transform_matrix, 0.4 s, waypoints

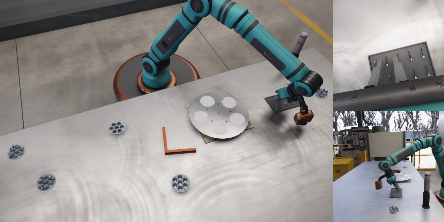R 475 607 30, -46 -15 -88, -31 95 0, 22. Base. Camera 1384 87 1046, -63 -1 -78, -2 100 0
matrix: -0.835 -0.310 -0.456 0.475 -0.271 0.951 -0.150 0.607 0.480 -0.001 -0.877 0.030; gripper: 0.022
base: 0.000 0.000 0.000

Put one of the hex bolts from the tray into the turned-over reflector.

matrix: -0.835 -0.309 -0.455 0.475 -0.271 0.951 -0.149 0.605 0.479 -0.001 -0.878 0.028; gripper: 0.012
base: -0.001 0.001 0.000
